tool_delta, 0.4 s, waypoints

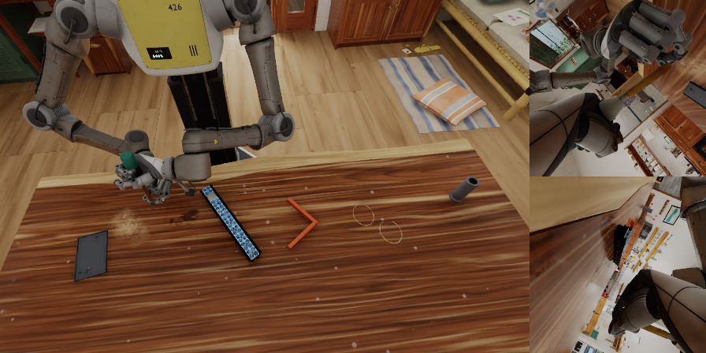R -384 783 430, -13 23 -97, 99 -2 -14, 0, tips 19 46 122, 20 56 123, 7 48 72, -11 46 64. L -428 625 399, -77 -4 -63, 63 -9 -77, 0, tips 22 -64 116, 22 -41 73, 6 -40 73, -10 -37 66. Base. Camera 869, -2 83 56, 100 2 0

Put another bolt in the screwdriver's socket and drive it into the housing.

R502500498t500501500i500497499m500500501r500499502 L499562494500509494500t501493495i500494489m499490491r499492493 B500500500
